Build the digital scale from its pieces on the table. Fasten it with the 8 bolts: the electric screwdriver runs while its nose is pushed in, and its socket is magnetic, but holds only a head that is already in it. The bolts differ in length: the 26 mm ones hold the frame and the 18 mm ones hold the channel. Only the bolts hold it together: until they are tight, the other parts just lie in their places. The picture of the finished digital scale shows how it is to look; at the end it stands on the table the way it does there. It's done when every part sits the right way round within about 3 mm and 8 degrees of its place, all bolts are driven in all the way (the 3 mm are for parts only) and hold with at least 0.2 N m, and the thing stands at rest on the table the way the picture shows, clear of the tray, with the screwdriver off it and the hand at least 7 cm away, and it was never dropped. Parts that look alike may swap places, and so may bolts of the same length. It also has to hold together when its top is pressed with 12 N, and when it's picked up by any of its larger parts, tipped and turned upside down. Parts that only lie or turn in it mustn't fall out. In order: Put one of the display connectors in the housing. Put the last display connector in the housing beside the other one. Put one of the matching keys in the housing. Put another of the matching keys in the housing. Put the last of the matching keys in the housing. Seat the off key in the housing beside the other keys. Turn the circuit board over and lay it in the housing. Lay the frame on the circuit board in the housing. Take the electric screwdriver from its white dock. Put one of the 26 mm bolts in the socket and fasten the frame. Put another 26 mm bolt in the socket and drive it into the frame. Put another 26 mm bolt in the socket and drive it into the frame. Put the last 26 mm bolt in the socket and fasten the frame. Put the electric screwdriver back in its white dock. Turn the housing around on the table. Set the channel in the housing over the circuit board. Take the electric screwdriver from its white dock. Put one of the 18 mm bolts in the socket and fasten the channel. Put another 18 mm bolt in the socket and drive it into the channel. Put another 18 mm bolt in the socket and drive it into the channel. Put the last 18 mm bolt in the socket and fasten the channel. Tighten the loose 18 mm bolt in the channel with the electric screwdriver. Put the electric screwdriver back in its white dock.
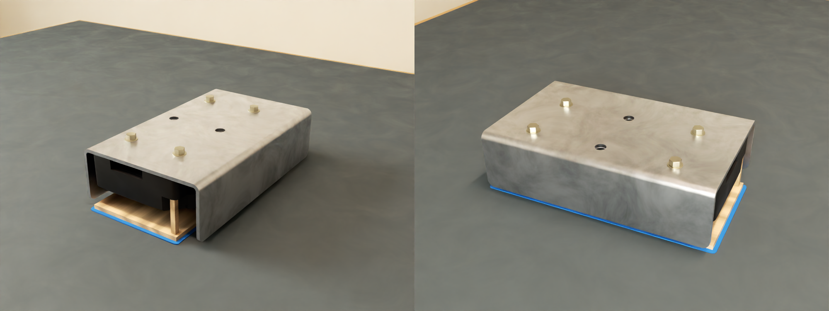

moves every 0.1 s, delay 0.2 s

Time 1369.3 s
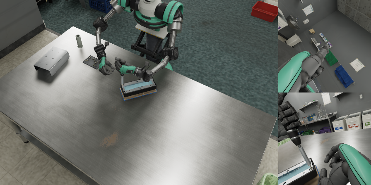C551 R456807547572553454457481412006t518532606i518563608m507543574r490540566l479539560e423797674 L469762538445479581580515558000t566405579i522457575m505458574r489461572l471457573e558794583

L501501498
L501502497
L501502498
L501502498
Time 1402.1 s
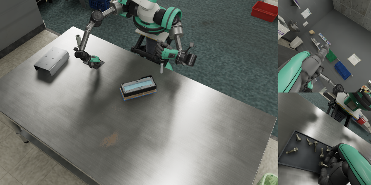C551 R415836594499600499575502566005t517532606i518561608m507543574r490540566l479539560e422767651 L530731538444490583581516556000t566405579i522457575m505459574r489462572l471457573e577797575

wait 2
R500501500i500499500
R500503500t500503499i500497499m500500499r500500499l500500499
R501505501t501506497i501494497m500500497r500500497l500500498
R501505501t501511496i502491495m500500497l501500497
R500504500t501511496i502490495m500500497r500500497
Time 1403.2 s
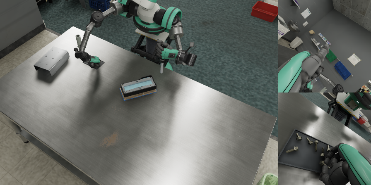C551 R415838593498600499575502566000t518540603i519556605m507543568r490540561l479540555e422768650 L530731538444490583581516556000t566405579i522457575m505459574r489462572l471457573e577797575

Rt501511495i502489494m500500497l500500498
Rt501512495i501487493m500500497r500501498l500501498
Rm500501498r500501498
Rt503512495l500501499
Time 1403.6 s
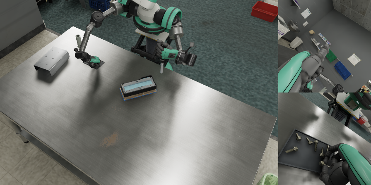C551 R415838594498600499575502566000t517540603i520555606m507543565r490540558l479540553e422768650 L530731538444490583581516556000t566405579i522457575m505459574r489462572l471457573e577797575

Rm500501499r500501499l500501499
Rm500501499
Rr499501499l500501499
Rr499501499
Rr500501499
hold
Rr500501500
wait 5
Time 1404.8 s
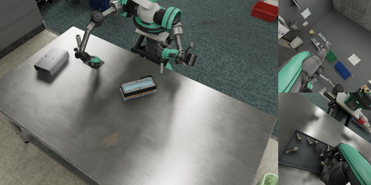C551 R415837594499600499575502566000t517540603i519555606m507545563r490543556l478542551e422768650 L531731538444490583581516556000t566405579i522457575m505459574r489462572l471457573e577797575

hold
hold
hold
hold
hold
hold
Rt504512495
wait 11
R500502500
R500495500
R500488501
R502482502500501500500
R508482505500503500500t503512493
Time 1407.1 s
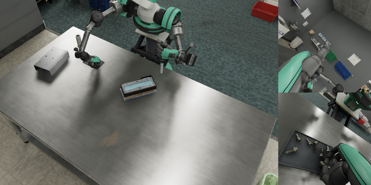C551 R415835593499600499575502566000t518540604i519555607m507545563r490543556l478542551e421766651 L530731538444490583581516556000t566405579i522457575m505459574r489462572l471457573e577797575

R519488509500506500500
R531495512500508499500e485484522
R539498515500510499500
R542499517500512499500e484496526
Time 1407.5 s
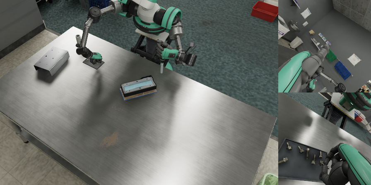C551 R423830597498600499580502560000t519540604i519555606m507545563r490543556l478542551e416760658 L530731538444490583581516556000t566405579i522457575m505459574r489462572l471457573e577797575

R541500517500512498500
R538501517500511498500t502512493
R530501514501509499500
R521499509501507499500
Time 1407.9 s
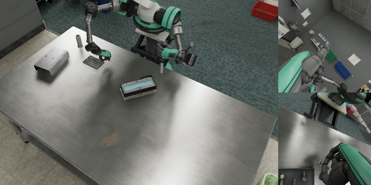C551 R441830604499600500589501546000t519540604i519555606m507545563r490543556l478542551e410758668 L530731538444490583581517556000t566405579i522457575m505459574r489462572l471457573e577796576

R511499504
R503500502
R500500501
hold
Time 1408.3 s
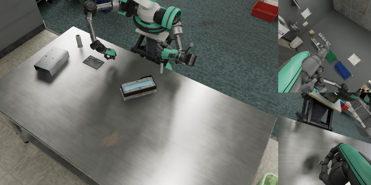C551 R446830607500600500592500540000t519540604i519555606m507545563r490543556l478542551e409758670 L530731538444490583581516556000t566405579i522457575m505459574r489462572l471457573e577796576

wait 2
R500502501
R500507501
R500512501499500500500e500502498
R499513501
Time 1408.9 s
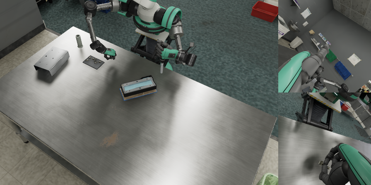C551 R446831607500600500592500540000t519540604i519555606m507545563r490543556l478542551e409759670 L530731538444490583581516556000t566405579i522457575m505459574r489462572l471457573e577796576

R499510500
R500505500
Rt501512493
hold
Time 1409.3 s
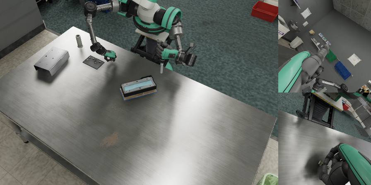C551 R446836607500600500592500540000t519540604i519555606m507545563r490543556l478542551e409760670 L530731538444490583581516556000t566405579i522457575m505459574r489462572l471457573e577796576

hold
hold
hold
hold
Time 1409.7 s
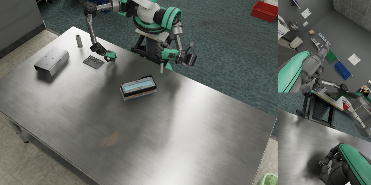C551 R446836607500600500592500540000t519540604i519555607m507545563r490543556l478542551e409760670 L530731538444490583581516556000t566405579i522457575m505459574r489462572l471457573e577796576

R499501501
R499503500
R500503500
R500503500
R500503501
R500499501t502514493i503486491
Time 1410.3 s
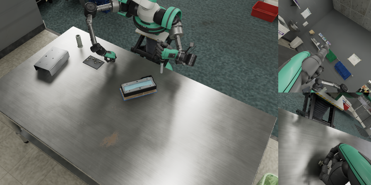C551 R446837607500600500592500540000t518540604i519555607m507545563r490543556l478542551e409761669 L530731538444490583581516556000t566405579i522457575m505459574r489462572l471457573e577796576

hold
hold
Rt502513492
Ri503485490
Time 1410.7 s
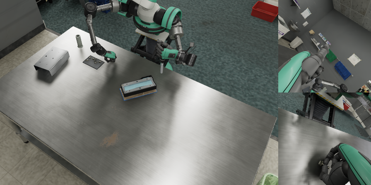C551 R446837607500600500592500540000t518541605i519555607m507545563r490543556l478542551e409761670 L530731538444490583581516556000t566405579i522457575m505459574r489462572l471457573e577796576

hold
hold
hold
Rt501507496i501492495
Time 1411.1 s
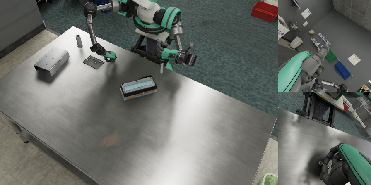C551 R446837607500600500592500540000t518541605i519555607m507545563r490543556l478542551e409761670 L530731538444490583581516556000t566405579i522457575m505459574r489462572l471457573e577796576

Rt500501500i500499500
Rt500499500i500501500
Rt500498500i500501500
Rt500498500i500502500
Rt500497500i500503499
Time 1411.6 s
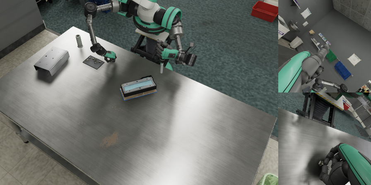C551 R446837607500600500592500540000t518540605i519556607m507545563r490543556l478542551e409761670 L530731538444490583581516556000t566405579i522457575m505459574r489462572l471457573e577796576

Rt500494501i500505500m500499504r500498503l500499503
Rm500499506r500497504
Rt500496501i499503501m500500506r500498506l501498506
Rm500500506l500499503
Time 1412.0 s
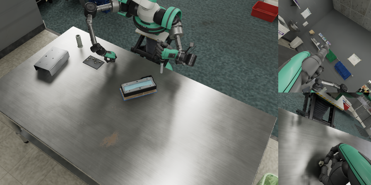C551 R446837607500600500592500540002t518535605i519560607m507544565r490542558l478541552e409761670 L530731538444490583581516556000t566405579i522457575m505459574r489462572l471457573e577796576

R500497500t500498500m499500505l500500503
R500493500m499499504r500500502l500500502
R500487500m500500502r500500502
R500481501r500500502
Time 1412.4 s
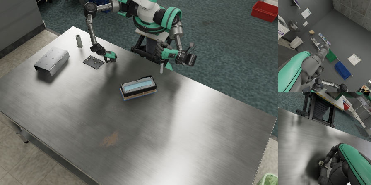C551 R446837607500600500592500540006t518532606i518562608m506544572r490540563l478540557e408761670 L530731538444490583581516556000t566405579i522457575m505459574r489462572l471457573e577796576

R500479501m500500501r500500502l500500501
R501480501
R501485501l501499501e501491501
Rl501499501
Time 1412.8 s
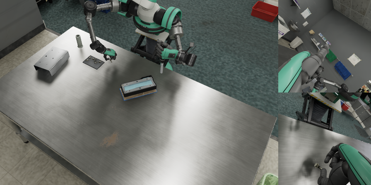C551 R446829607500600499592500540007t518531606i518563608m506543574r490540565l478540558e408758672 L530731538444490583581516556000t566405579i522457575m505459574r489462572l471457573e577796576

hold
hold
hold
R500499501
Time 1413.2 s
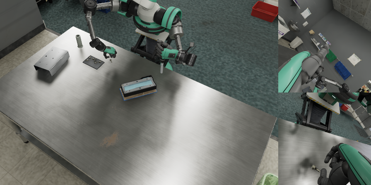C551 R446826607500600500592500540007t518531606i518563608m506543574r490540566l479539559e408756672 L530731538444490583581516556000t566405579i522457575m505459574r489462572l471457573e577796576

hold
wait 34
Re497511502
Re496522503
Re496526504
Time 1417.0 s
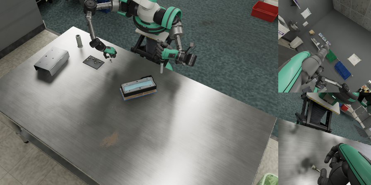C551 R446826607500600499592500540007t518531606i518563608m506543574r490540566l479539560e408758672 L530731538444490583581516556000t566405579i522457575m505459574r489462572l471457573e577796576

Re497524503
Re498526502
Re500525502
Re502524501
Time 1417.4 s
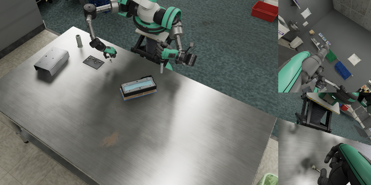C551 R446826607500600500592500540007t518531606i518563608m506543574r490540566l479539560e406769674 L530731538444490583581516556000t566405579i522457575m505459574r489462572l471457573e577797575

Re503525500
Re502519500
hold
hold
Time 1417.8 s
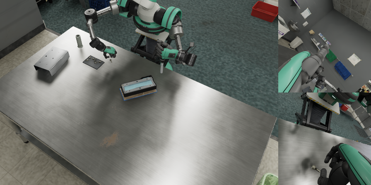C551 R446826607500600500592500540007t518531606i518563608m506543574r490540566l479539560e407779674 L530731538444490583581516556000t566405579i522457575m505459574r489462572l471457573e577796576

hold
hold
hold
hold
